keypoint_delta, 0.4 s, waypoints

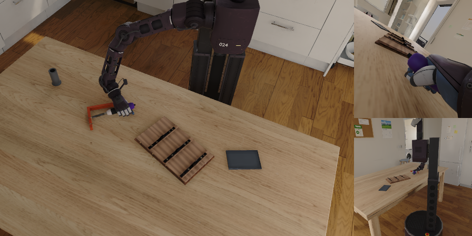R -161 1207 950, 38 89 -27, 38 -41 -83, 0, tips 30 51 88, 16 30 65, 4 29 64, -7 25 61, -18 24 58. Base. Camera 1208, 4 79 62, 100 -6 0

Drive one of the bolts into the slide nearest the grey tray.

R498499498499500501499500501t499511493i500508477m501508477r498511476l501509478 B500500500
